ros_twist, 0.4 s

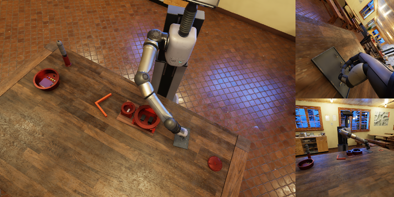R 512 111 32, 0 4 -100, 2 100 4, 0, tips 15 34 90, 16 44 92, 6 37 55, -9 35 49. Base. Camera 982 -152 1168, -52 1 -85, -14 98 10

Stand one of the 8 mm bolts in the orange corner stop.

twist: {linear: {x: 0.000, y: 0.000, z: 0.051}, angular: {x: 0.00, y: 0.00, z: 0.00}}
gripper: {position: 0.001}
thumb: {thumb_x: 0.000, thumb_y: 0.000, thumb_z: 0.000}
index: {index_x: 0.000, index_y: 0.000, index_z: 0.000}
middle: {middle_x: 0.000, middle_y: 0.000, middle_z: 0.000}
ring: {ring_x: 0.000, ring_y: 0.000, ring_z: 0.000}
cmd_vel: {linear: {x: 0.000, y: 0.000}, angular: {z: 0.000}}
